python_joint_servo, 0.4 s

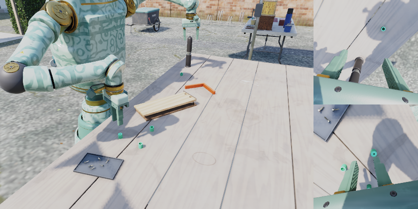R joints 42 64 -55 127 98 -110 26, 353 -288 105, 0 -1 -100, -91 42 -1, 31. L joints 32 106 -38 101 126 -86 -37, 351 577 245, 6 2 -100, -89 -45 -6, 70. Torso joints 329. Base. Camera 813 -886 577, -38 79 -48, 90 44 0
right.servo_j([0.728, 1.111, -0.954, 2.218, 1.708, -1.914, 0.459])
right.gripper.move(0.031)
left.servo_j([0.562, 1.851, -0.665, 1.760, 2.192, -1.497, -0.652])
left.gripper.move(0.070)
torso.move(0.329)
base.move(0.000, 0.000, 0.000)

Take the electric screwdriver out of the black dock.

right.servo_j([0.580, 1.422, -0.855, 2.190, 1.693, -1.596, 0.060])
right.gripper.move(0.014)
left.servo_j([0.523, 1.879, -0.667, 1.448, 2.360, -1.600, -0.641])
left.gripper.move(0.062)
